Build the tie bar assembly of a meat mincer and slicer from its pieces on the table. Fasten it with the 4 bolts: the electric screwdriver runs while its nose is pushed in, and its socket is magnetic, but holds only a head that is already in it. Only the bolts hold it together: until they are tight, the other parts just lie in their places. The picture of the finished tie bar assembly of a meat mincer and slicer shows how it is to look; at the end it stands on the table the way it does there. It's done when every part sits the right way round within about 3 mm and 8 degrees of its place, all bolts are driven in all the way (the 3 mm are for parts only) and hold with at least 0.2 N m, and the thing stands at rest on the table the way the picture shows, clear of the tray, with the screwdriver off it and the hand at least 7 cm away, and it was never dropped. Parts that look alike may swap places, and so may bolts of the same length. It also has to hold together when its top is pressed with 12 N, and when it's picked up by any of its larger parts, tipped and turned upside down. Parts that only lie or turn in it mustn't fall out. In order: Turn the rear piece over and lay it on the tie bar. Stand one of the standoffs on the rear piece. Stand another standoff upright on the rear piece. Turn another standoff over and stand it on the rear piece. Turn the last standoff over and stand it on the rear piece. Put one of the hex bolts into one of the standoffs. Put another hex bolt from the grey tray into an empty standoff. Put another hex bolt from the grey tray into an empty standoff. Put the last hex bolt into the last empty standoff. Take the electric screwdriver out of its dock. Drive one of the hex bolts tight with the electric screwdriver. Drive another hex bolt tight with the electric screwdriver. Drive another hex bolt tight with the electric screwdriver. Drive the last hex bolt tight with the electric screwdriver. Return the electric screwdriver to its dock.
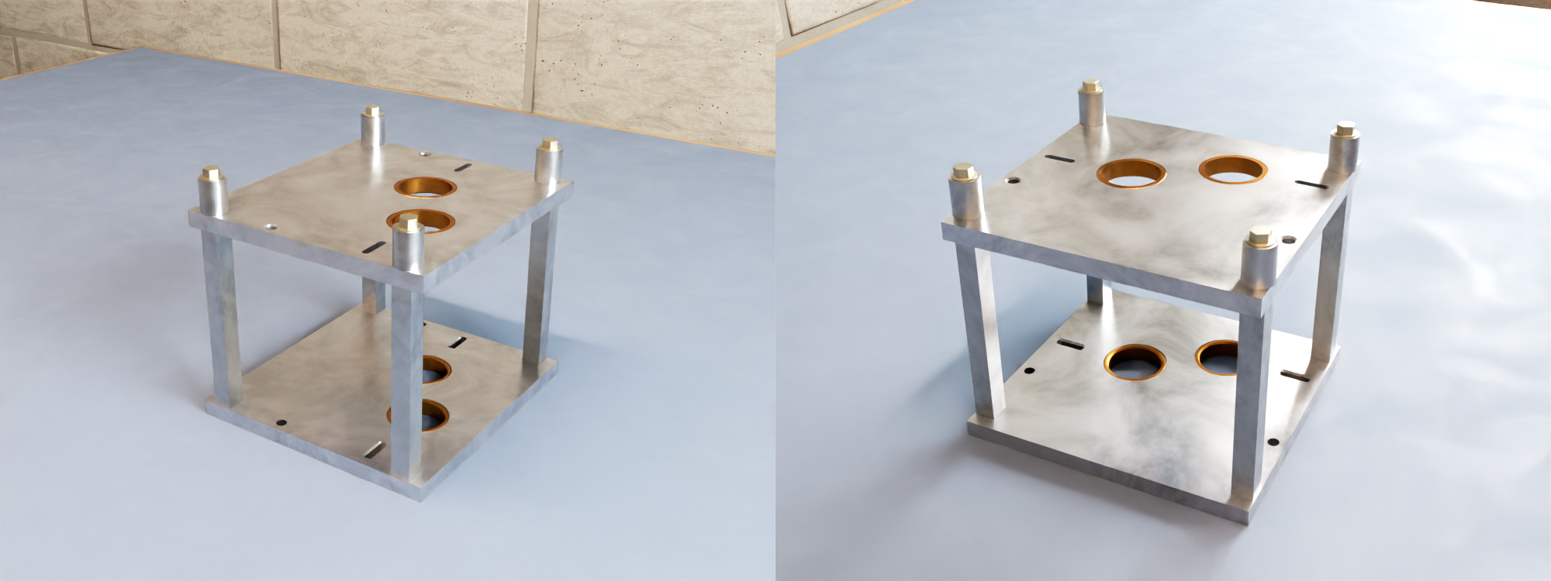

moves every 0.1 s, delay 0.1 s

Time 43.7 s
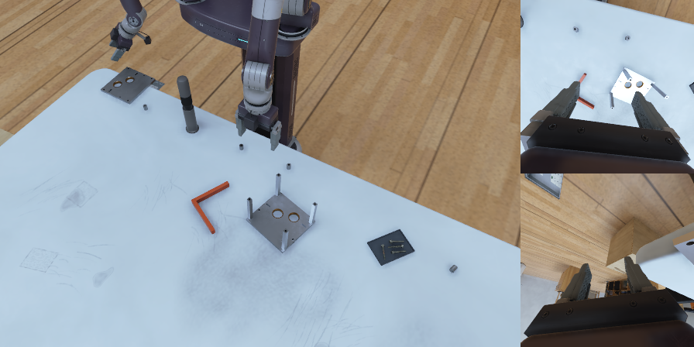C554 R343773599434575506516522404058e378660598 L496720435500600501587501451094e508611480

R505509514470511514496
R507508502466507512500
R509506494463504511497
R513503487461500508500
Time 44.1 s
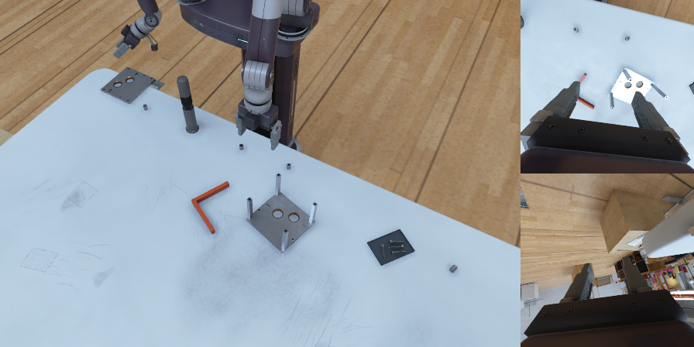C554 R346776601421559482503476403051e387674616 L496720435500600501587501451094e508611480

R517501481460497504497
R522500476460494500500
R526498473461491498497
R531495471461488495500
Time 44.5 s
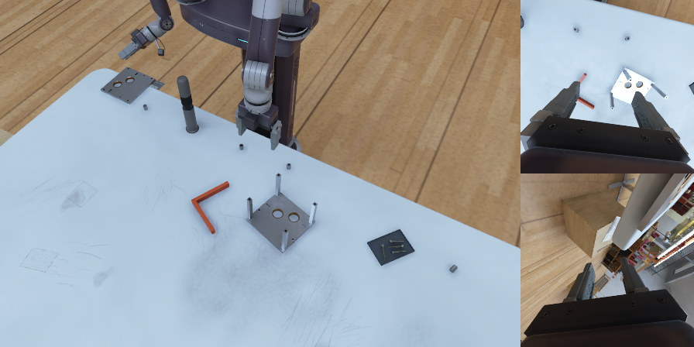C554 R352776593421540453508432428045e394683625 L496720435500600501587501451094e508611480

R534493470463486493500
R537494470466484491500
R538497472469483490494
R535501475474485490500
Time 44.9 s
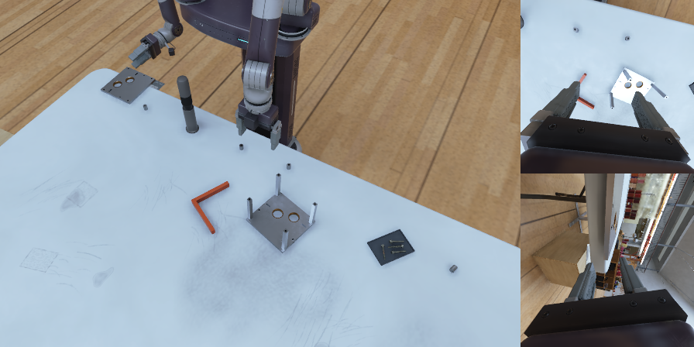C554 R369773580439513422507403479039e402698631 L496720435500600500587501451094e508611480

R529505480481488492500
R519507486488491495500
R511507491494495497500
R505504495
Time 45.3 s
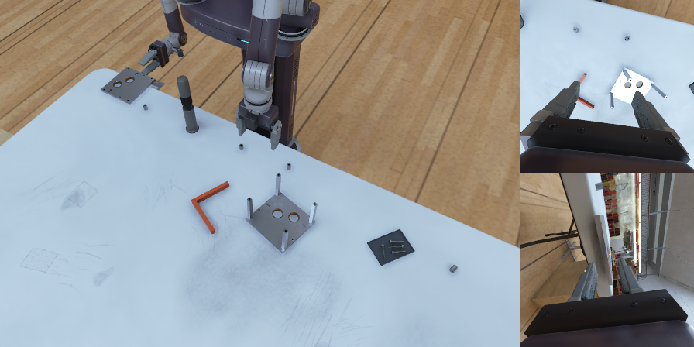C554 R377776574450501413500400499039e405707628 L496720435500600500587500451094e508611480

hold
R501500500
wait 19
R499499498
R498499496
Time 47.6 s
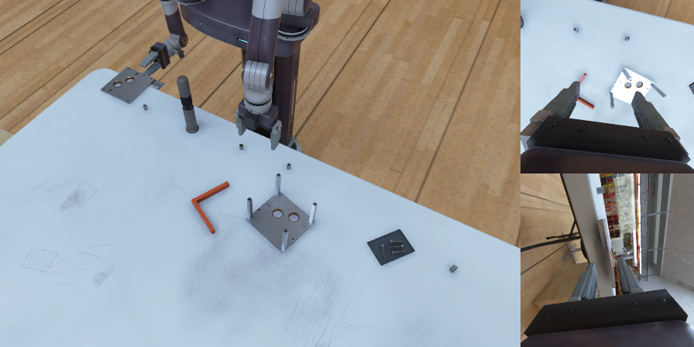C554 R378776574450501413499400499039e405708628 L496720435500600500587500451094e508611480

R497499494
R496499491
R494499488
R493499488
